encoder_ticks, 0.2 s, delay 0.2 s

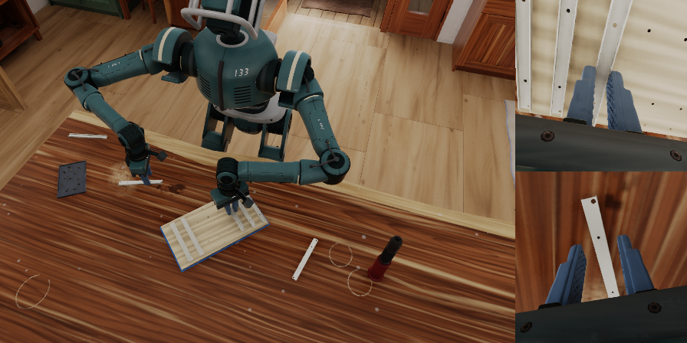R joints 77 56 -89 121 -101 85 -45, 378 -211 37, 1 0 -100, 93 36 1, 32. L joints 74 37 -83 110 -103 91 122, 411 119 41, 1 0 -100, 76 -65 1, 13. Torso joints 301. Base. Camera 978 407 1072, -57 -20 -80, -32 95 -1
2926,2688,1030,3427,893,3014,1531,32,2885,2468,1103,3303,871,3088,3433,13,301,0,0,2048

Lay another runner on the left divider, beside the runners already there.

2926,2688,1030,3427,893,3014,1531,32,2874,2468,1096,3300,863,3080,3432,7,301,0,0,2048
